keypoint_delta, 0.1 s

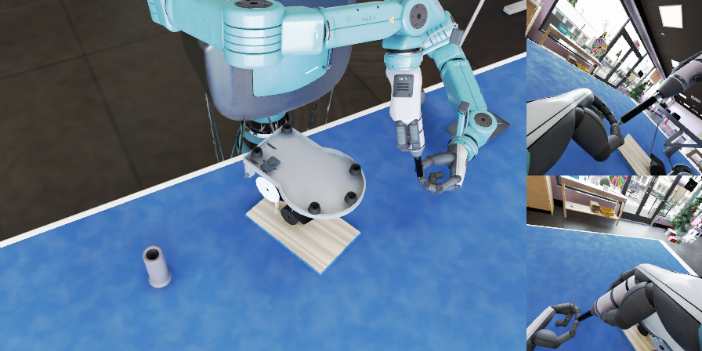R 287 717 679, 32 94 7, -30 17 -94, 27, tips 15 28 124, 25 70 125, 6 70 125. L 330 871 688, -97 11 -22, -23 0 97, 0, tips 18 -40 106, 19 -53 107, 7 -45 62. Base. Camera 980, 0 78 63, 100 0 0

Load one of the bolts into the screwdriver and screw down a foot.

R500499500495503486504498515t502518495i498490498m500492497 L502498503t502486491i503514491m500500501
